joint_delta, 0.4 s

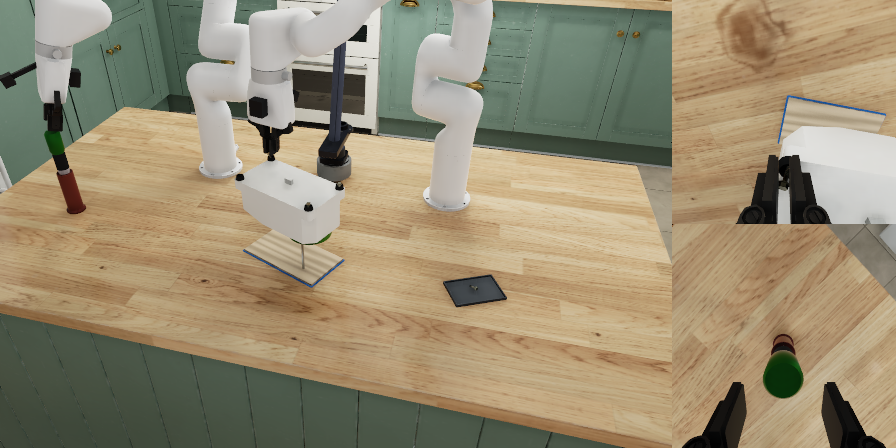R joints 1 -36 -38 142 -30 55 25, 348 -599 259, 19 -20 -96, -70 -71 0, 58. L joints 23 -4 35 120 3 61 -135, 298 -67 237, 3 -4 -100, 21 98 -3, 8. Camera 1362 370 815, -79 -21 -58, -26 97 0

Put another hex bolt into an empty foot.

L500503501500498497502492
